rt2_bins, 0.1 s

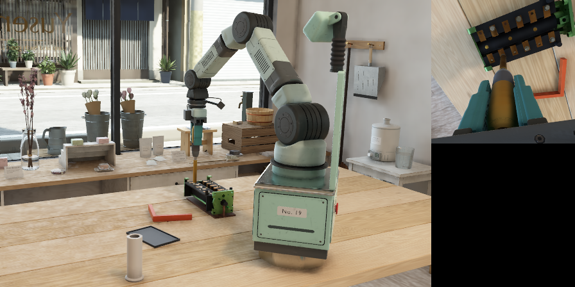R 409 -377 237, 0 -1 -100, -53 85 -1, 30. Camera -153 1513 623, 25 -95 -20, -97 -26 3

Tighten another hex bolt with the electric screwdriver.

0 128 128 128 128 128 128 201
